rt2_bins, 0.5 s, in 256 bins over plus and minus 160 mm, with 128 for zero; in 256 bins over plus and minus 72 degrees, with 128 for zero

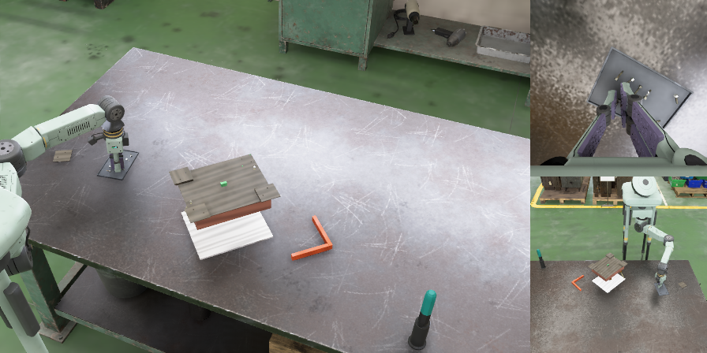R 831 121 22, -5 7 -100, 81 59 0, 6. Base. Camera -396 -983 1448, 66 29 -69, 39 -92 -1

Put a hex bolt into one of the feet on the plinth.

0 127 126 141 127 127 126 254 128 128 128
